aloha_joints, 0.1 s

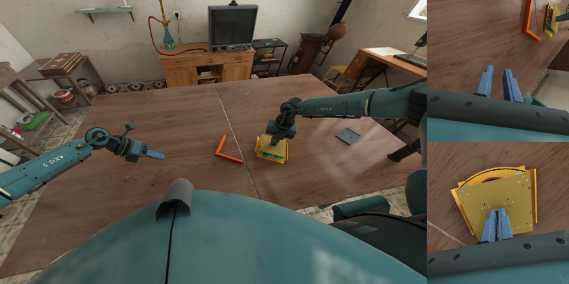R joints 91 56 -124 86 -88 57 58, 466 -381 48, 0 -1 -100, -50 -87 1, 5. L joints 51 50 -70 91 -73 55 -8, 460 137 94, 0 -71 -71, -50 -61 61, 20. Torso joints 416. Base. Camera 104 -15 579, 62 -12 -77, -20 -98 0
[0.885, 0.875, -1.215, 1.593, -1.268, 0.968, -0.136, 0.18, 1.580, 0.985, -2.170, 1.493, -1.533, 0.987, 1.020, 0.04, 0.416, 0.000, 0.000, 0.000]

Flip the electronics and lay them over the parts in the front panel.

[0.885, 0.875, -1.215, 1.593, -1.268, 0.968, -0.136, 0.18, 1.576, 0.984, -2.170, 1.490, -1.534, 0.984, 1.019, 0.00, 0.416, 0.000, 0.000, 0.000]
